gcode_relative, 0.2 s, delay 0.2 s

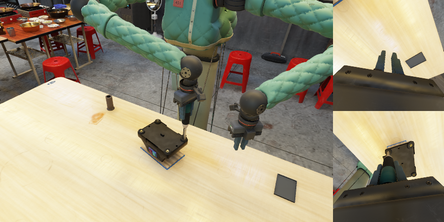R 626 262 251, 0 0 -100, 95 -32 0, 32. L 616 496 181, 0 0 -100, -63 78 0, 18. Camera 1282 542 797, -70 -40 -60, -50 86 2

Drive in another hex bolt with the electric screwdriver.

T1 G91 G1 X0.0 Y-0.2 Z-0.9 A0.0 B0.0 C0.0 S0.2
